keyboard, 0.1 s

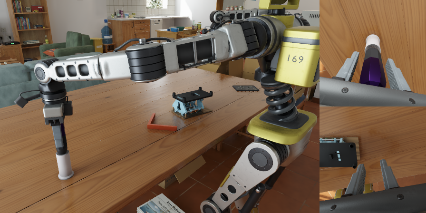R 285 269 1306, 0 100 0, 70 0 71, 30. L -298 382 663, 0 100 -1, -25 1 97, 54. Base. Camera 520, 0 38 92, 100 -1 0

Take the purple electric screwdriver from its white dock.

L> x40
